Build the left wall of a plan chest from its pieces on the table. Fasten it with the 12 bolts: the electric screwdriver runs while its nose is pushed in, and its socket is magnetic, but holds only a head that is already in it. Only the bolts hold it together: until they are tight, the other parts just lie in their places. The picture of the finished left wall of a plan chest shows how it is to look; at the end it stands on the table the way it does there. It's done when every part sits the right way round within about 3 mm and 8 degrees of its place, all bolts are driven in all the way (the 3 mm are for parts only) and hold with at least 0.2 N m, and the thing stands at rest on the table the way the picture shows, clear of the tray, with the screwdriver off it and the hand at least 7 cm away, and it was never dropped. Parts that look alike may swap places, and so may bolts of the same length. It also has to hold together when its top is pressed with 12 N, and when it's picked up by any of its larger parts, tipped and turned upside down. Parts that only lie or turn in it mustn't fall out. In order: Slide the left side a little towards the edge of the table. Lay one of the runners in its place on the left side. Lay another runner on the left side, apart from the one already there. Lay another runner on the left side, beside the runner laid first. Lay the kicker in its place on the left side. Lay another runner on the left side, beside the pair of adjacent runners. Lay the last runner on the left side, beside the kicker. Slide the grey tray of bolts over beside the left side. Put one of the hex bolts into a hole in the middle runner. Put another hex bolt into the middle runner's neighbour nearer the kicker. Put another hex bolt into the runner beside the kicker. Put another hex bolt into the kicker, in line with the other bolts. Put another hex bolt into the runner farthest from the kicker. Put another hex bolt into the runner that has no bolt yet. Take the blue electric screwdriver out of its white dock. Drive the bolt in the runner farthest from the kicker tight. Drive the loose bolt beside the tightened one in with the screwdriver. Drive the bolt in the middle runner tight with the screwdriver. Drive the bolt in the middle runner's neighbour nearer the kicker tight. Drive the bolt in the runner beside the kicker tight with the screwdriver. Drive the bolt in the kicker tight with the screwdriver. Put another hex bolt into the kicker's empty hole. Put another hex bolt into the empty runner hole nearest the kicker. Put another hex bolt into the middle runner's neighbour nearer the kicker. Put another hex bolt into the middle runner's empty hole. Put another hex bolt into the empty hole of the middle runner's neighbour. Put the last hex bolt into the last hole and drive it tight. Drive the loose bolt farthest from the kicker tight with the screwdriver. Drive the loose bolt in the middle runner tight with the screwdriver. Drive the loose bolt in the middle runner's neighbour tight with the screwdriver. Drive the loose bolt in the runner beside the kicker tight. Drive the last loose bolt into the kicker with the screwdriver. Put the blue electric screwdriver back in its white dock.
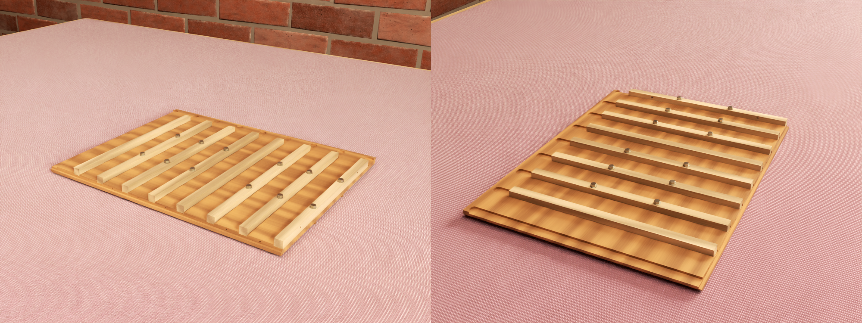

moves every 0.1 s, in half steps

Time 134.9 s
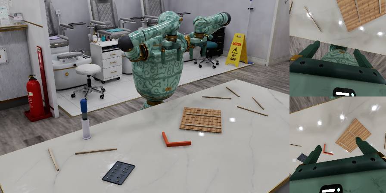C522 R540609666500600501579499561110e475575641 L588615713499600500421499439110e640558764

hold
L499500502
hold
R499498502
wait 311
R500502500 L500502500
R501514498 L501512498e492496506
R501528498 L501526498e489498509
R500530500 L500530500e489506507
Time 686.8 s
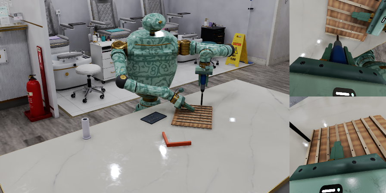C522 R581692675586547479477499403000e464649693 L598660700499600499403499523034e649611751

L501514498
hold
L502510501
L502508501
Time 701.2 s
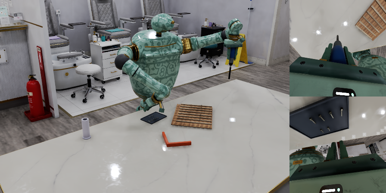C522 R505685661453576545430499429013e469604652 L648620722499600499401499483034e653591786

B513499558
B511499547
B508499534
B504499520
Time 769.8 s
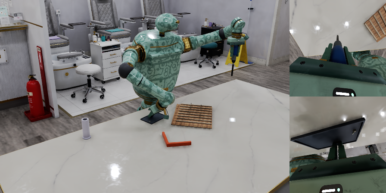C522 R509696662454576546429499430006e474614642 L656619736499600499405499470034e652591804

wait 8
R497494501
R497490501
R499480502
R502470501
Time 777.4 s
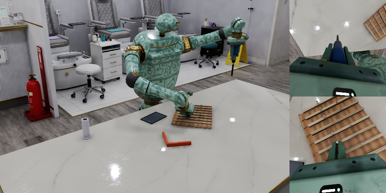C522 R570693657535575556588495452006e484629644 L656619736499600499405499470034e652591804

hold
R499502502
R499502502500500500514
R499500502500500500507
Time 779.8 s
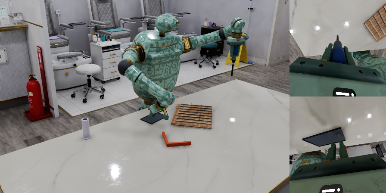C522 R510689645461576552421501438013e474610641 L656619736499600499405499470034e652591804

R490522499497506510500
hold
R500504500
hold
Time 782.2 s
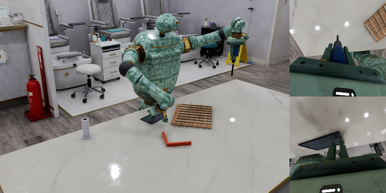C522 R508693646458576549424499435013e475611641 L656619736499600499405499470034e652591804

R492518506500488500500
R495518503500492500500
R497510501
R501502503500494500496
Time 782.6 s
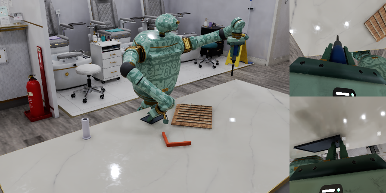C522 R508695646455576547427499431013e477613641 L656619736499600499405499470034e652591804

R503500505500480500500e510506501
R505500506500472500500
R505500506500482500500
R501502503
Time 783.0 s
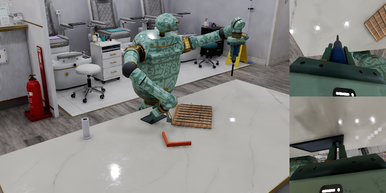C522 R509696647448575540438499422008e480613641 L656620736499600499405499470034e652591804

R498502499
R498502499
hold
R500500500500500500492
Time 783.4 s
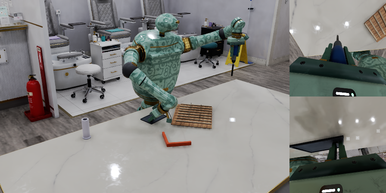C522 R509696647448576540438499422008e480613641 L656619736499600499405499470034e652591804

hold
hold
hold
hold
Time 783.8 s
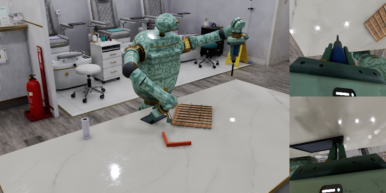C522 R509696647448575540438499422006e480613641 L656619736499600499405499470034e652591804

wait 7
R499494502
R497486501
R497476501
R501468503501500498500
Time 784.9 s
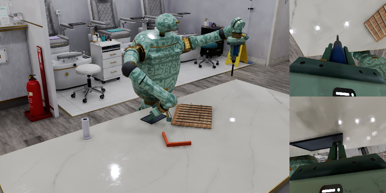C522 R508693647448576540438499422006e479612641 L656619736499600499405499470034e652591804

R514464502
R532464499505494491500
R553468498515480473500
R568474496525468453500
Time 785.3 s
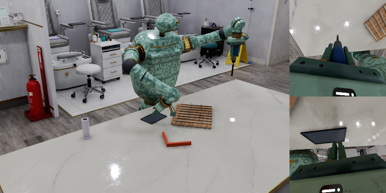C522 R515686647453578541444509418006e480608641 L656619736499600499405499470034e652591804

R576486499532456439500
R580496500531448428500
R583502497529444421500
R585502495525442415500
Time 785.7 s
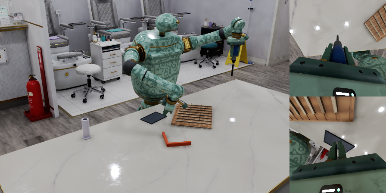C522 R533684646479586547492547412006e481610641 L656619736499600499405499470034e652591804

R589500498517442413500
R588498500509442413500
R588498500503442411500
R587498498498444413500
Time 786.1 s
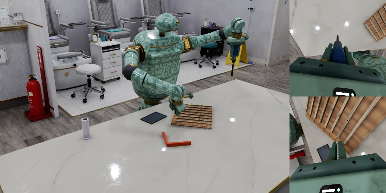C522 R552684646512584553560537429006e481617642 L656619736499600499405499470034e652591804

R578500497494450420500
R561506498492460432500
R536520499493476456500
R515528498496490480500
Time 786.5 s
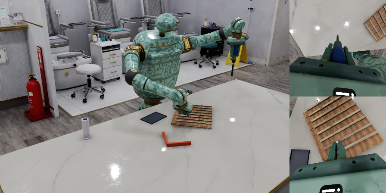C522 R565686645534575557587498451006e483625643 L656619736499600499405499470034e652591804

R504520499498496493500
R500508500
hold
hold
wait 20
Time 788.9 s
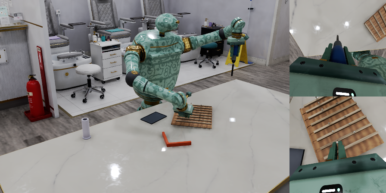C522 R566689645535574557588495452006e484627643 L656619736499600499405499470034e652591804

R502502507501500503500
R505506516504500508500
R507510517503500509500
R507512513502500507500
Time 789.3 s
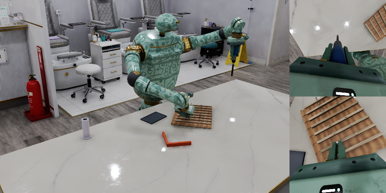C522 R567691648531575558588500452006e487628643 L656619736499600499405499470034e652591804

R505508506
hold
R500500500
R498502499
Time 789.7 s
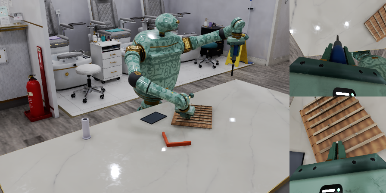C522 R568692648531575558588501452006e488628644 L656619736499600499405499470034e652591804

R499502502
hold
R499502502
R499502502
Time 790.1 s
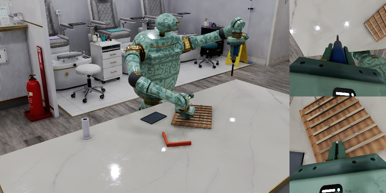C522 R568692648531575559588501452006e488629644 L656619736499600499405499470034e652591804

R499504502
R499506502
hold
hold
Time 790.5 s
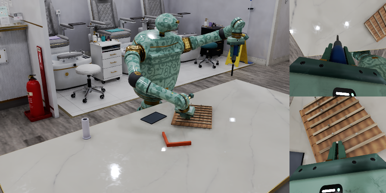C522 R568692648531575559588501452006e488629644 L656619737499600499405499470034e652591804

hold
hold
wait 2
R499502502
R499498502
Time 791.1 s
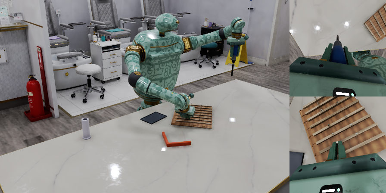C522 R568692648531575559588501452006e488629644 L656619736499600499405499470034e652591804

R499496504
hold
hold
R498500499
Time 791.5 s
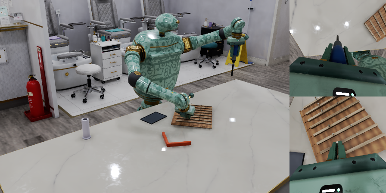C522 R568692649531575558588501452006e488628644 L656619736499600499405499470034e652591804

hold
R499502502
hold
hold
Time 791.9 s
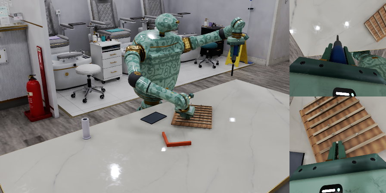C522 R568692649531575558588501452006e488629644 L656619736499600499405499470034e652591804

hold
R497502501
R497504501
R499504502
